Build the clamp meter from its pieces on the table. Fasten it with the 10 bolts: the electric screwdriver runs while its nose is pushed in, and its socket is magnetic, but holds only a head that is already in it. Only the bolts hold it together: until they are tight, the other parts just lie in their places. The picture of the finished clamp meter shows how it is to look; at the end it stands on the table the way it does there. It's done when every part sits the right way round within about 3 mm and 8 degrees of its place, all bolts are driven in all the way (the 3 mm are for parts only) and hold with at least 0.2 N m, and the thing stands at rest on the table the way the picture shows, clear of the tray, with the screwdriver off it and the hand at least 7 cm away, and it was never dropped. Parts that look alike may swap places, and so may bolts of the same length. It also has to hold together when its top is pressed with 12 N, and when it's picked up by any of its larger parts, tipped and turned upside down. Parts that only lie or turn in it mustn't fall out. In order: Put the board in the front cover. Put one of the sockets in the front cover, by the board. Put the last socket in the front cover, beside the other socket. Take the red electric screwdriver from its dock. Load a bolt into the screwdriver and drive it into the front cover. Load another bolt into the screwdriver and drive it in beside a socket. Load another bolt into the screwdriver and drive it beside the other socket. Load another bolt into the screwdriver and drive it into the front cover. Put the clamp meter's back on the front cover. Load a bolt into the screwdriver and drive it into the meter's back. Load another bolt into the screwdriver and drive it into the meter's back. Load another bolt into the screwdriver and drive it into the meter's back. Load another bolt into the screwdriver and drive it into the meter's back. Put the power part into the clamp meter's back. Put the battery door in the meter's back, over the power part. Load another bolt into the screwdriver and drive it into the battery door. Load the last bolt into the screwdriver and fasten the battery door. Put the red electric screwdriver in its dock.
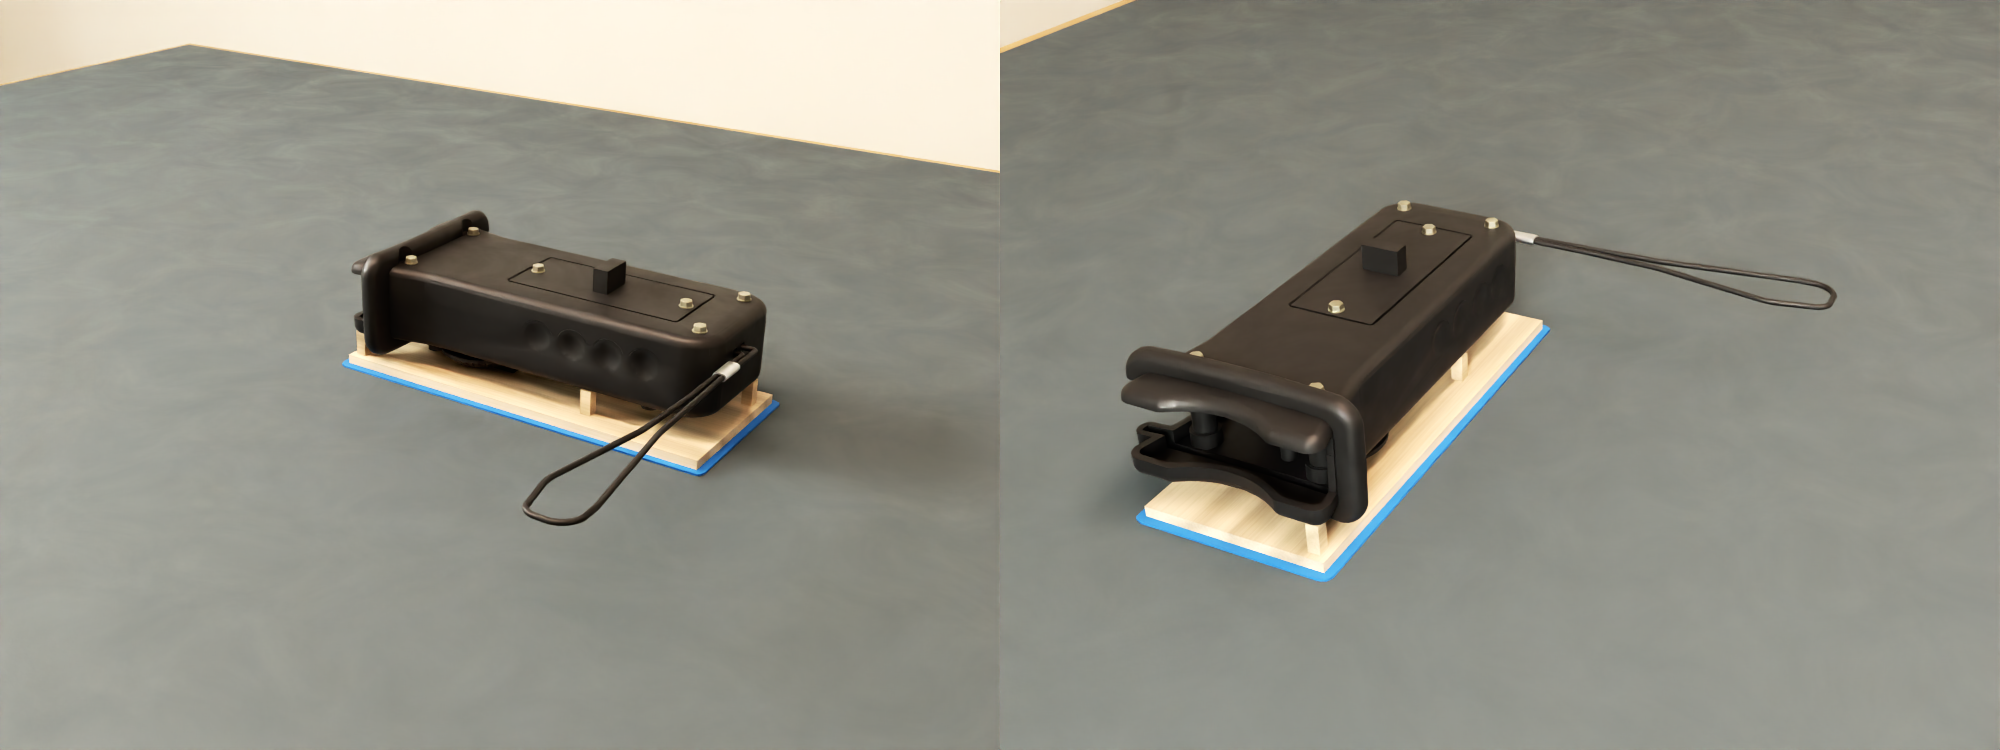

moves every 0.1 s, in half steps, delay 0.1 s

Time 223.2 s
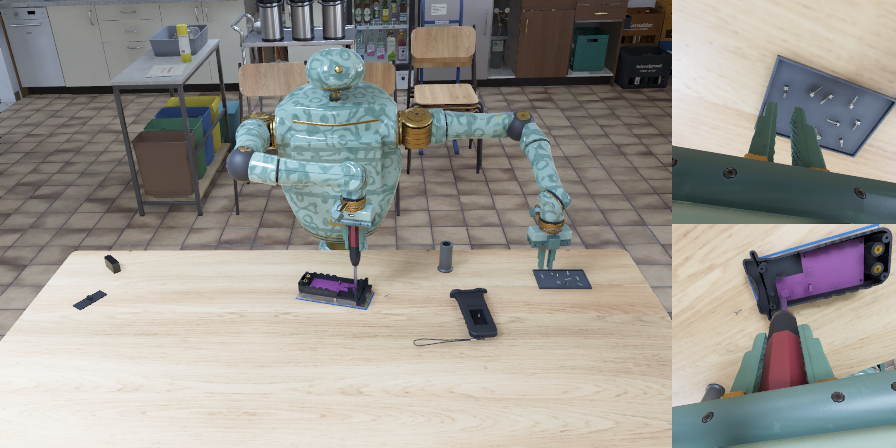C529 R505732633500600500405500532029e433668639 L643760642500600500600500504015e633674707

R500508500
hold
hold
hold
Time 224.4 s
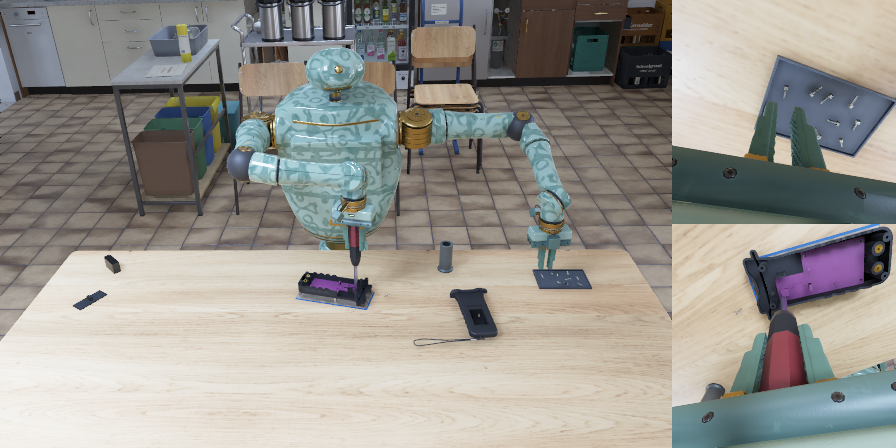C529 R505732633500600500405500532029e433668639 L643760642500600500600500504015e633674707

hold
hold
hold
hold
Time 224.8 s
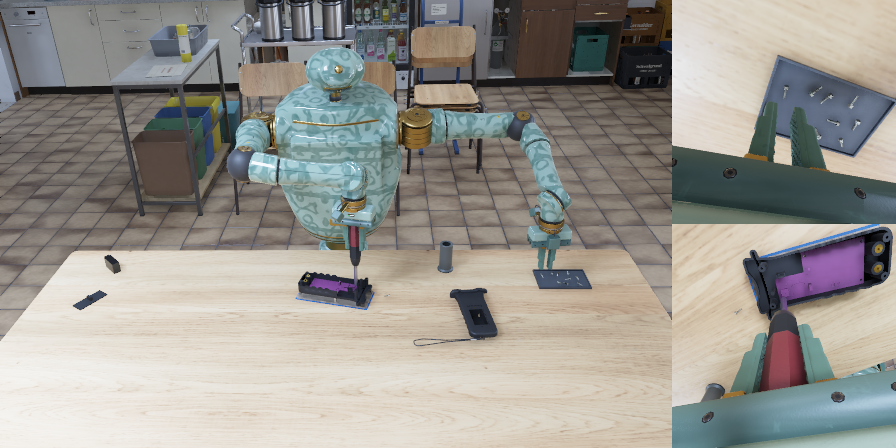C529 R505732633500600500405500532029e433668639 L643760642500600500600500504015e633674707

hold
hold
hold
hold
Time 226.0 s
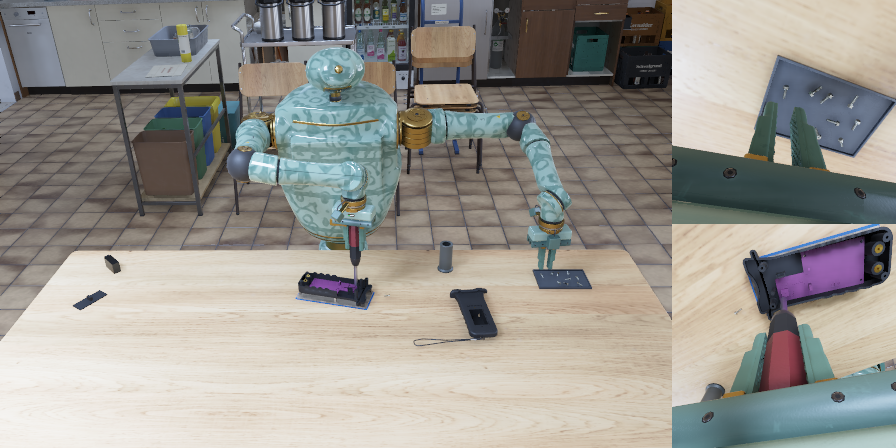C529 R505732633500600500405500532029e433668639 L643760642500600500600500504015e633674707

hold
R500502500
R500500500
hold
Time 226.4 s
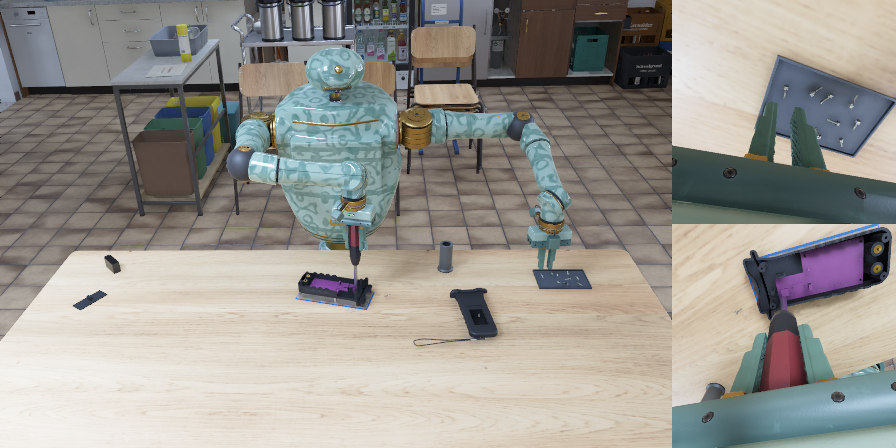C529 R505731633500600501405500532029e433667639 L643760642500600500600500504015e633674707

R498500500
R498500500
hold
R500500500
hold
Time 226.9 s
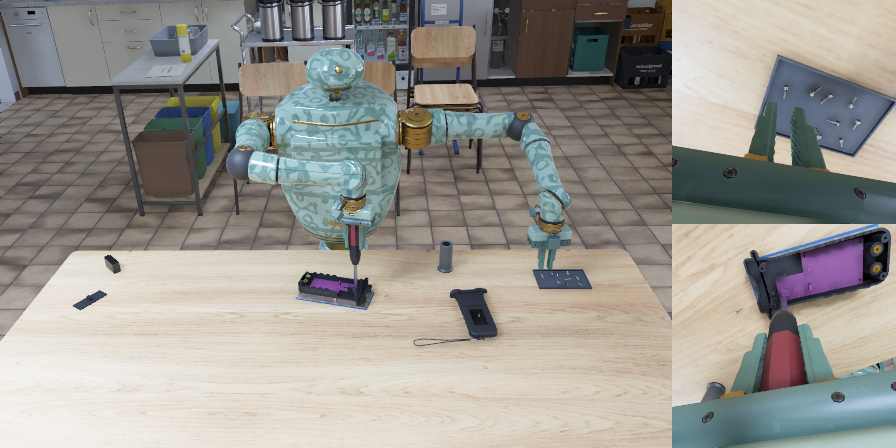C529 R505731632500600501405500532029e433667639 L643760642500600500600500504015e633674707

hold
R498500500
hold
hold
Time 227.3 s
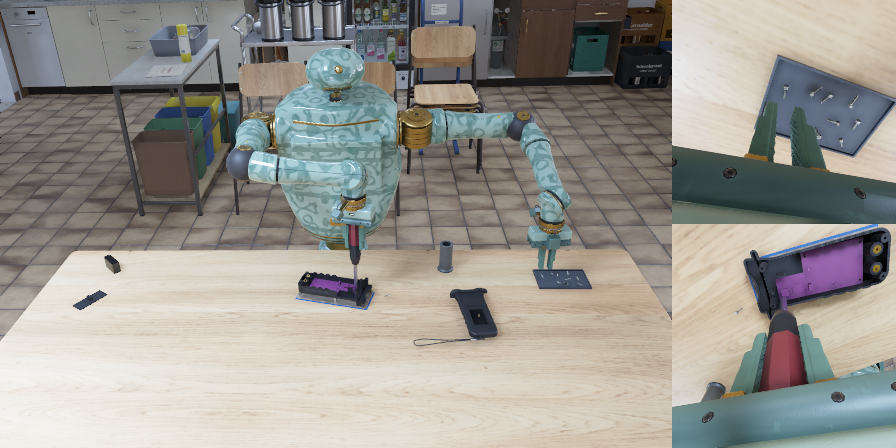C529 R505731632500600501405500532029e433667639 L643760642500600500600500504015e633674707

Re507468502
hold
hold
R500504500
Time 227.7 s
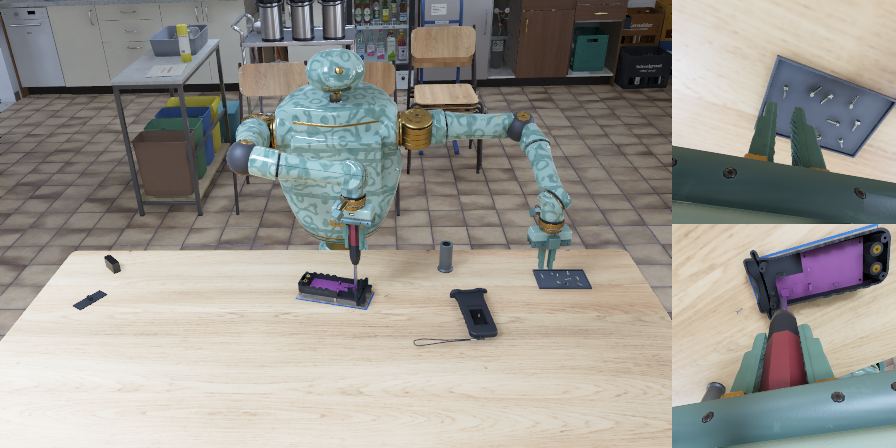C529 R505731632500600501405500532029e434663640 L643760642500600500600500504015e633675707

hold
R500506500
hold
R498506500
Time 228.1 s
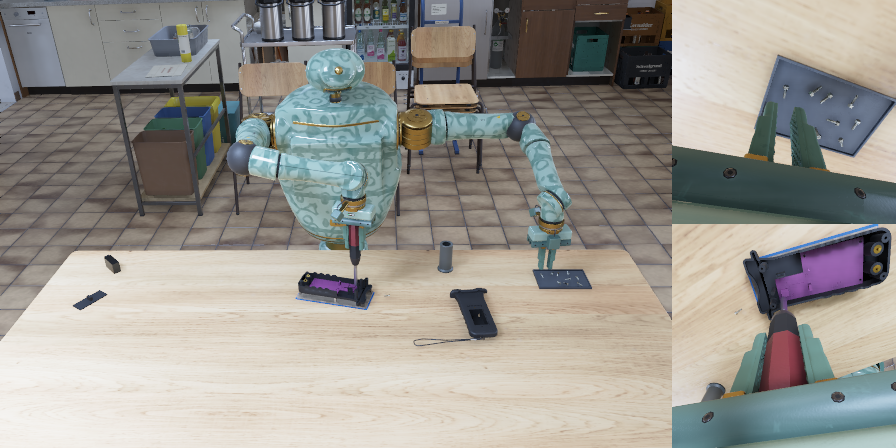C529 R505731632500600501405500532029e434663640 L643760642500600500600500504015e633675707

hold
hold
hold
hold
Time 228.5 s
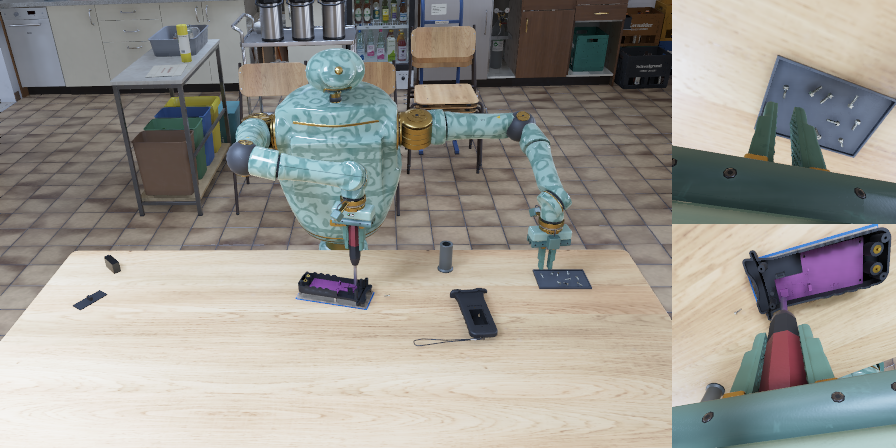C529 R505731633500600501405500532029e434664640 L643760642500600500600500504015e633675707

hold
R500506500e505490503
hold
R500506500
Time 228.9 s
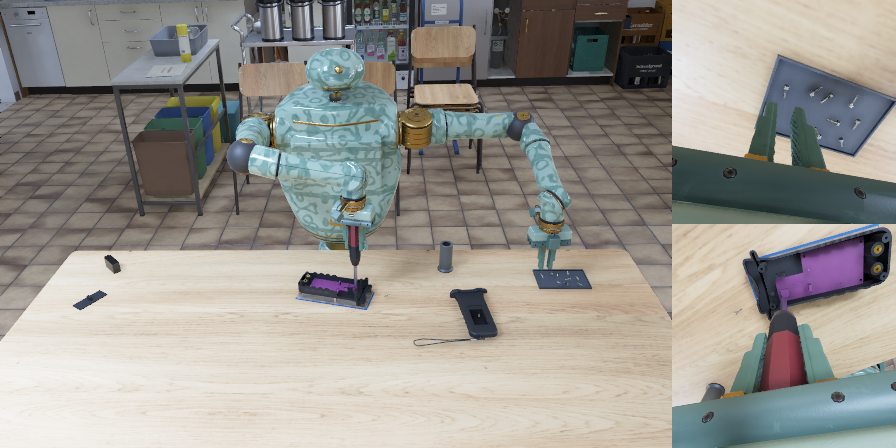C529 R505731633500600501405500532029e434662640 L643760642500600500600500504015e633674707

hold
R500506500
R500506500
hold
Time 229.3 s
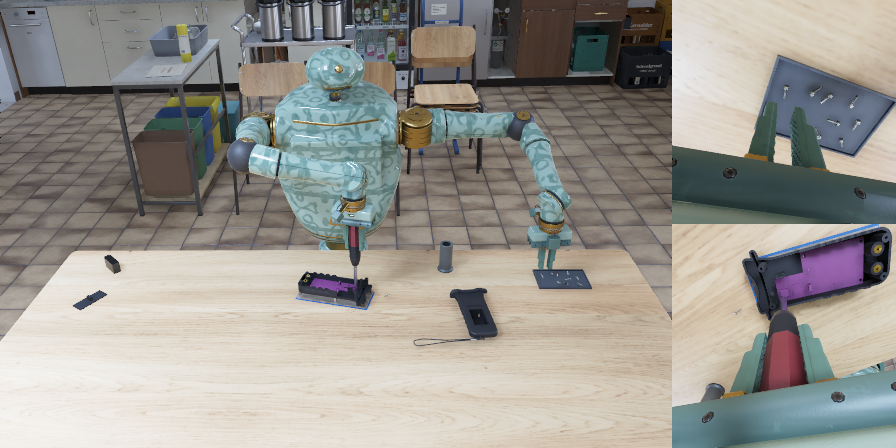C529 R505732633500600501405500532029e434662640 L643760642500600500600500504015e633674707

R500508500
hold
hold
hold
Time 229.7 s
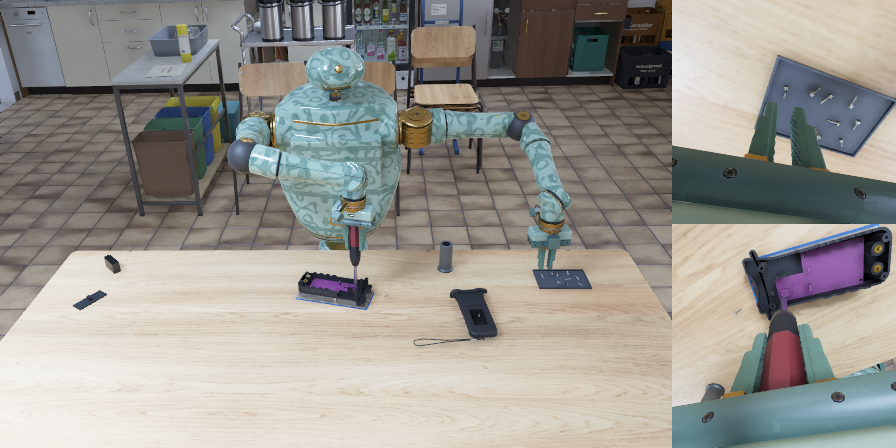C529 R505732633500600501405500532029e434662640 L643760642500600500600500504015e633674707

hold
hold
hold
hold
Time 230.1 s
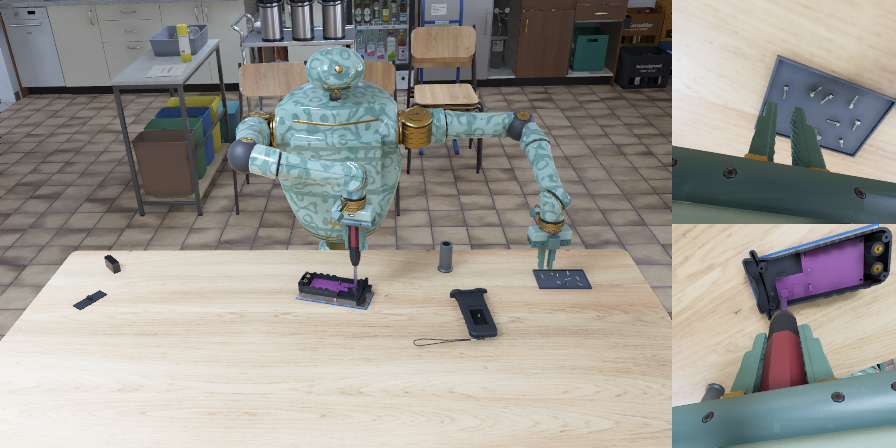C529 R505732633500600501405500532029e434662640 L643760642500600500600500504015e633674707

hold
hold
hold
hold
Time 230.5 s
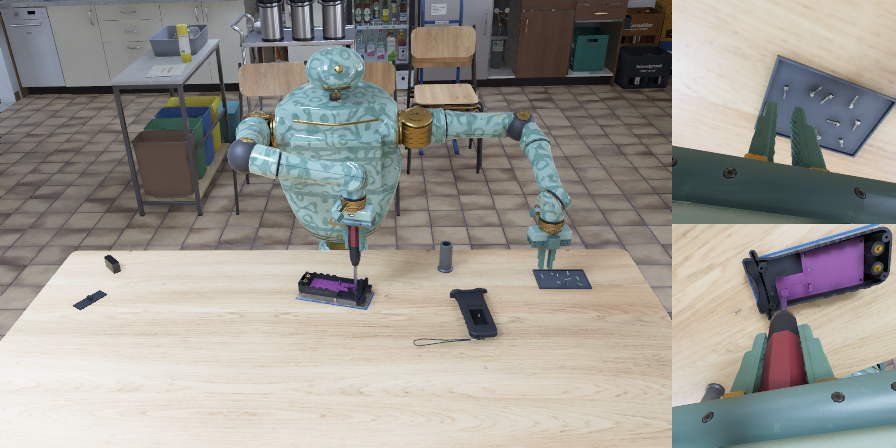C529 R505732633500600501405500532029e434662640 L643760642500600500600500504015e633674707

hold
hold
hold
hold
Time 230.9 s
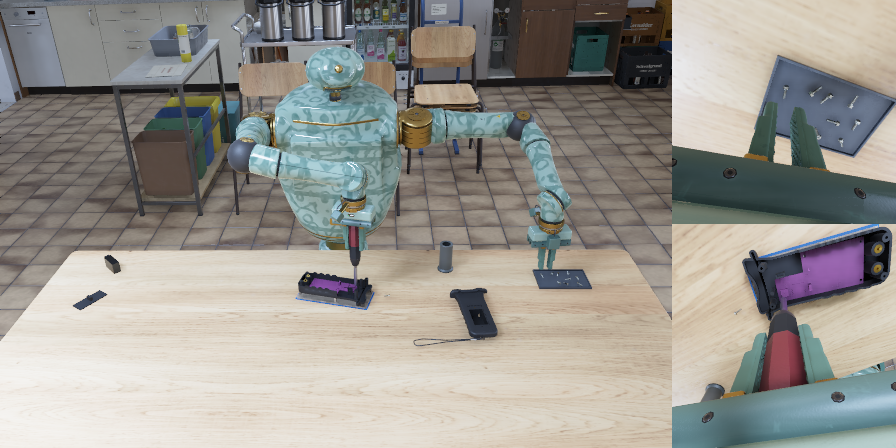C529 R505732633500600501405500532029e434662640 L643760642500600500600500504015e633674707

hold
hold
hold
hold
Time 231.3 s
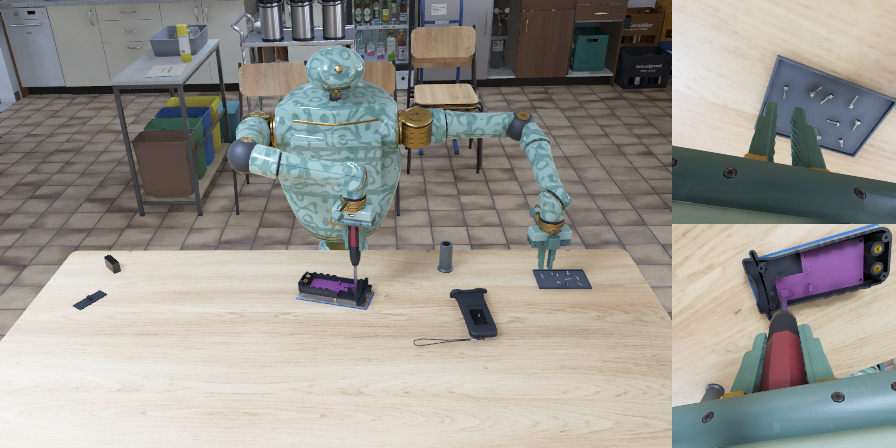C529 R505732633500600500405500532029e434662640 L643760642500600500600500504015e633674707

hold
hold
hold
hold
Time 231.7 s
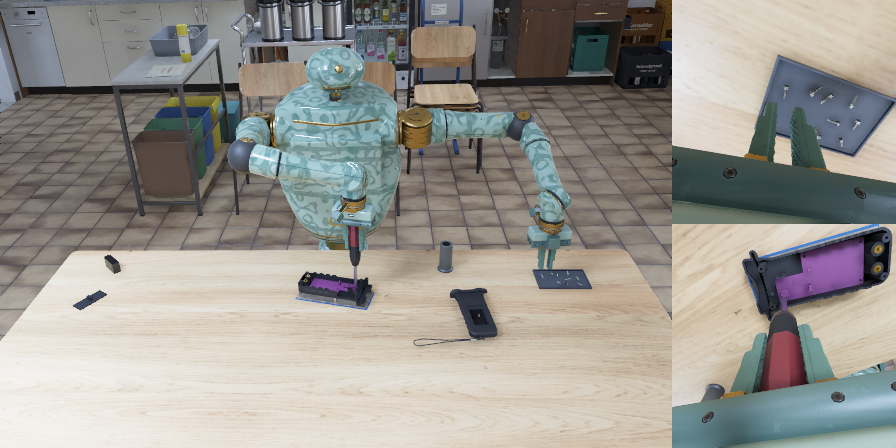C529 R505732633500600500405500532029e434662640 L643760642500600500600500504015e633674707

hold
hold
hold
R500508500
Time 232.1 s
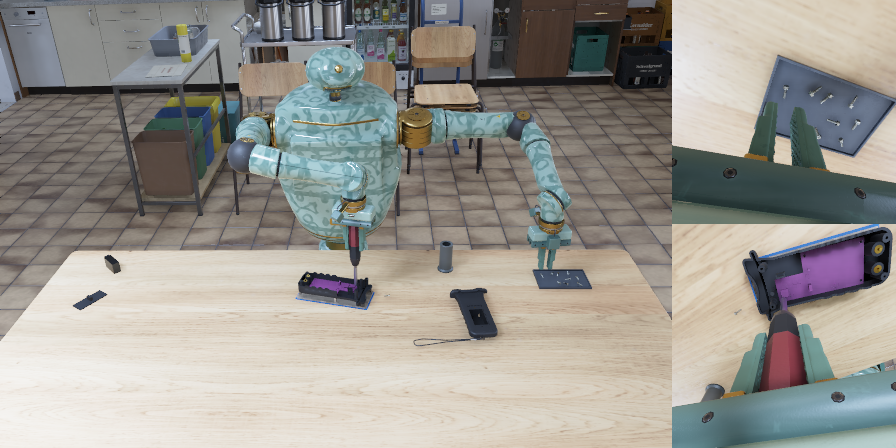C529 R505732633500600501405500532029e434662640 L643760642500600500600500504015e633674707

hold
hold
hold
hold
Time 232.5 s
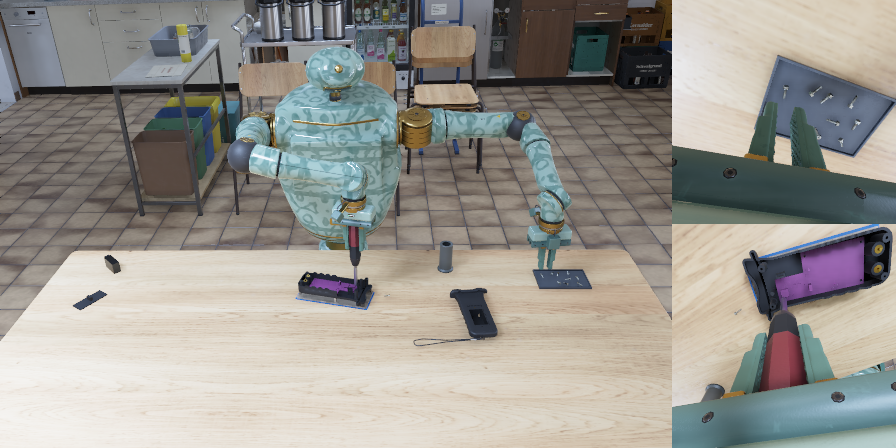C529 R505732633500600501405500532029e434662640 L643760642500600500600500504015e633674707

hold
hold
hold
hold
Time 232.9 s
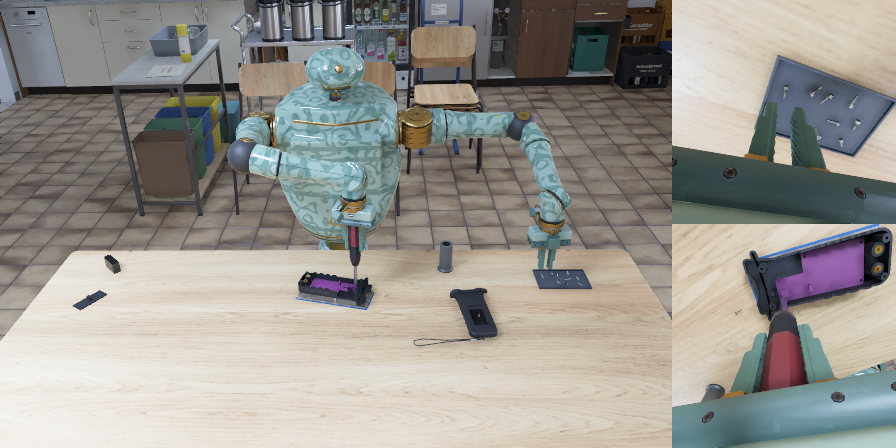C529 R505732633500600500405500532029e434662640 L643760642500600500600500504015e633674707

hold
hold
hold
hold
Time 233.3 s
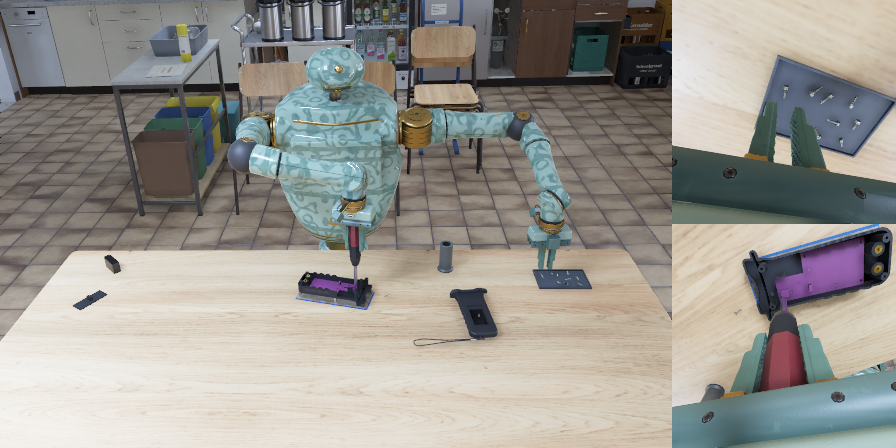C529 R505732633500600500405500532029e434662640 L643760642500600500600500504015e633674707

hold
hold
hold
hold
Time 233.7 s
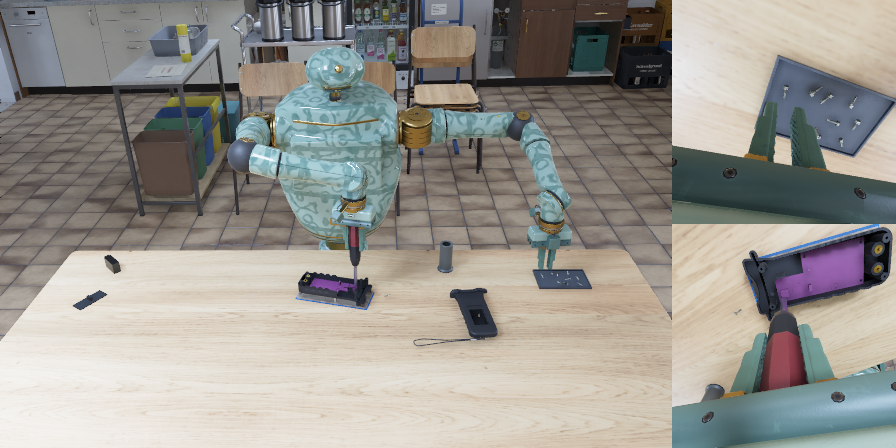C529 R505732633500600500405500532029e434662640 L643760642500600500600500504015e633674707

hold
hold
hold
R498510500
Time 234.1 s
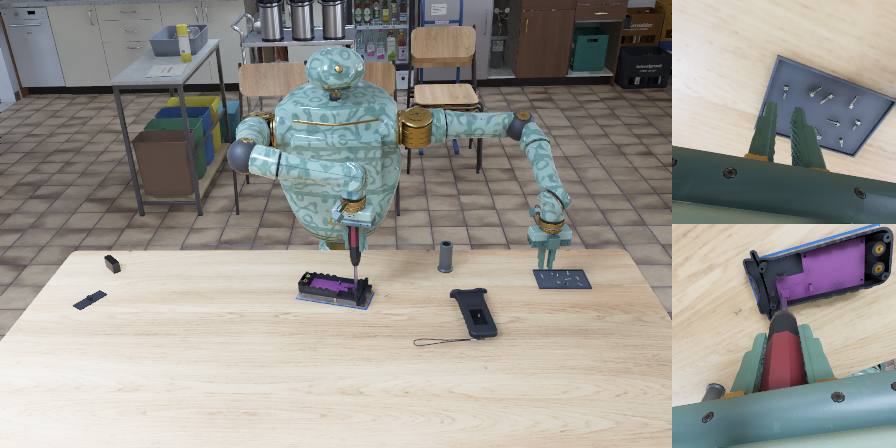C529 R505732633500600501405500532029e434662640 L643760642500600500600500504015e633674707

R500508500
hold
hold
hold
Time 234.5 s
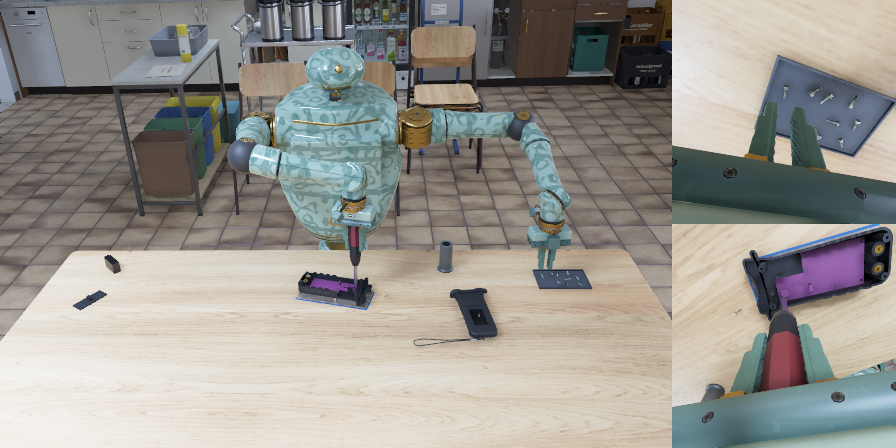C529 R505732633500600501405500532029e434662640 L643760642500600500600500504015e633674707

hold
hold
hold
hold
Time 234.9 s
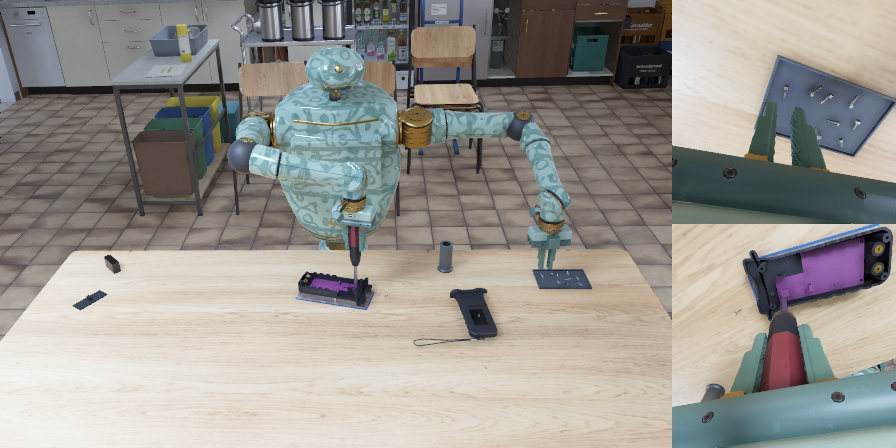C529 R505732633500600501405500532029e434662640 L643760642500600500600500504015e633674707

hold
R498508500
hold
hold
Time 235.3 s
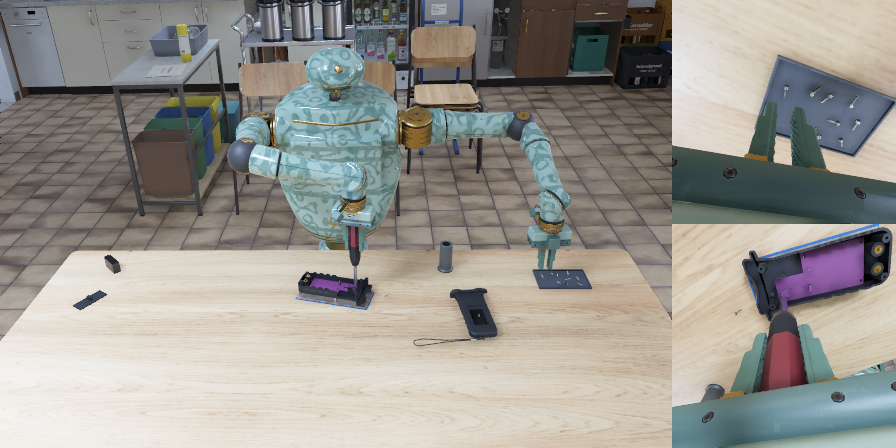C529 R505732633500600500405500532029e434662640 L643760642500600500600500504015e633674707

hold
hold
hold
hold
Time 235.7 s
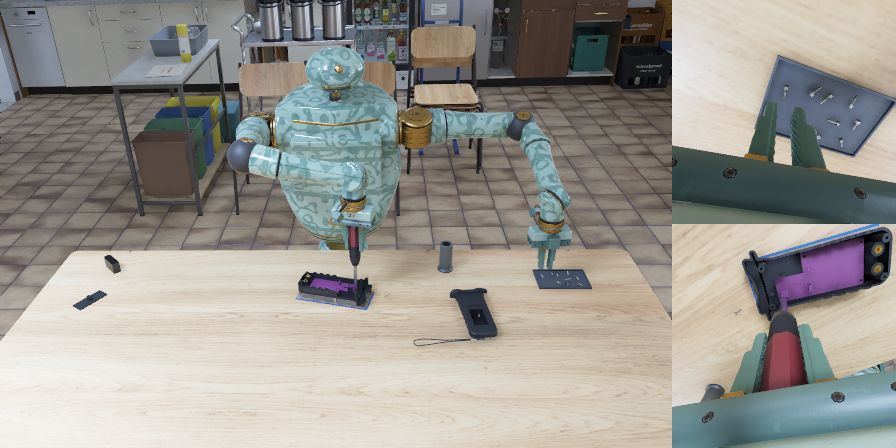C529 R505732633500600500405500532029e434662640 L643760642500600500600500504015e633674707

hold
hold
hold
hold
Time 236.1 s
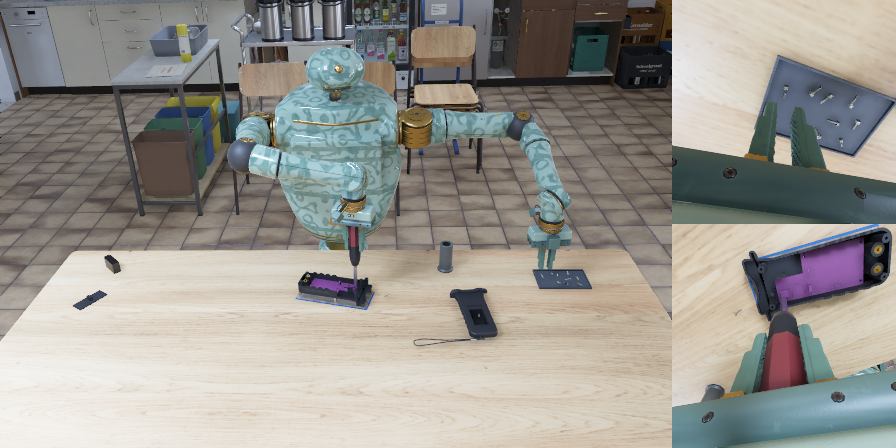C529 R505732633500600500405500532029e434662640 L643760642500600500600500504015e633674707

hold
hold
hold
hold
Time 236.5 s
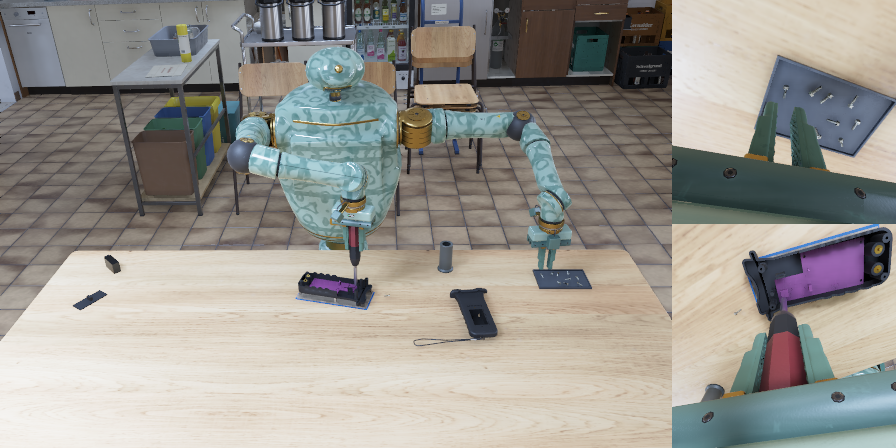C529 R505732633500600501405500532029e434662640 L643760642500600500600500504015e633674707

hold
hold
hold
hold
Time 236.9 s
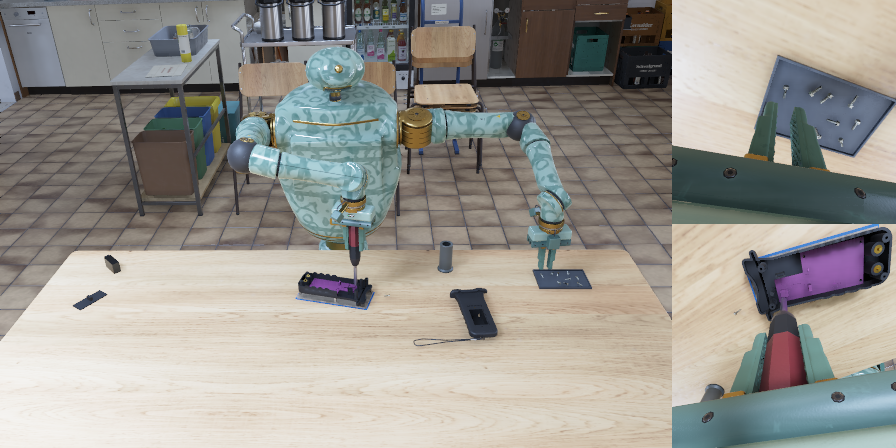C529 R505732633500600501405500532029e434662640 L643760642500600500600500504015e633674707

hold
R500504500
R500498500
R500488500
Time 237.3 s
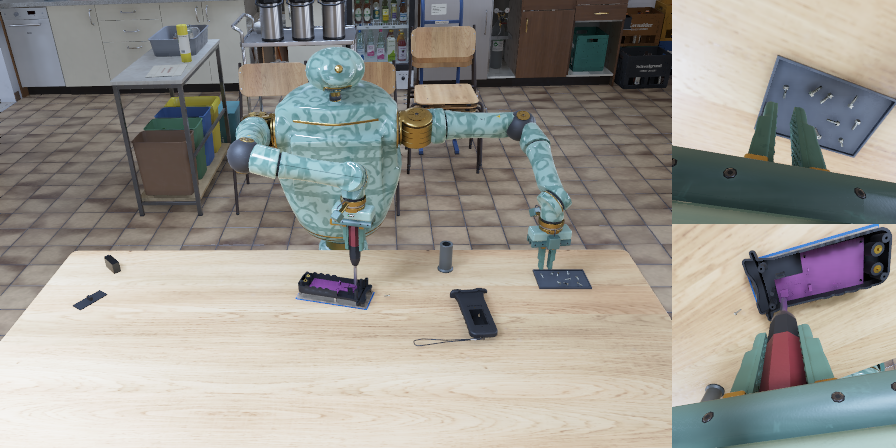C529 R504732633500600501405499532029e434662640 L643760642500600500600500504015e633674707

R500478502
R500464500
R500454498
R498462499
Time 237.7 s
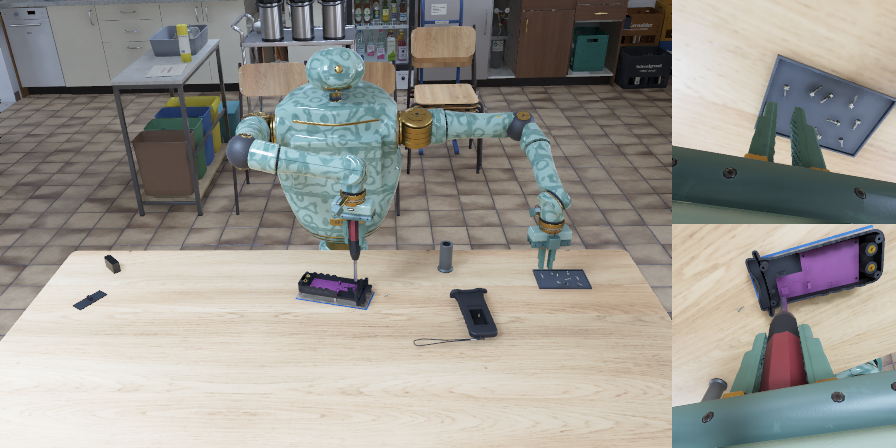C529 R505725632500600500405500532029e434658641 L643760642500600500600500504015e633674707

R498474500
hold
hold
hold
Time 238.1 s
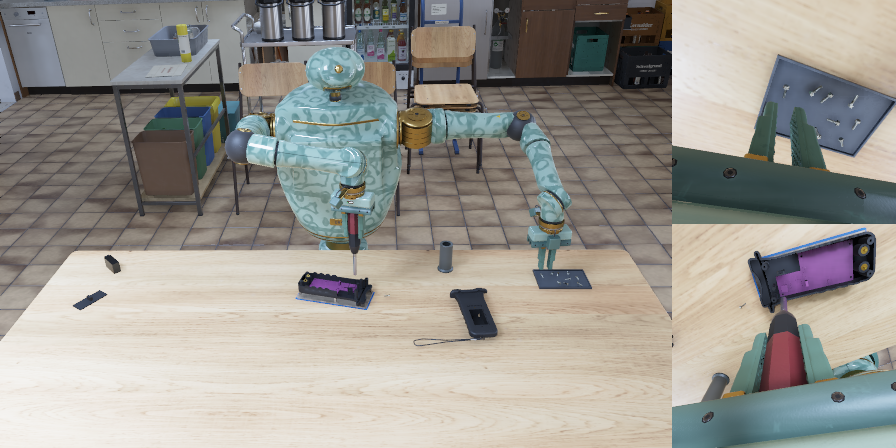C529 R504722632500600500405500532029e433656641 L643760642500600500600500504015e633674707

hold
hold
hold
hold
hold
hold
hold
hold
R498496500
hold
hold
hold
R500498502
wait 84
R498494500 L496498501500500500495
R498488500 L489498499500504500500
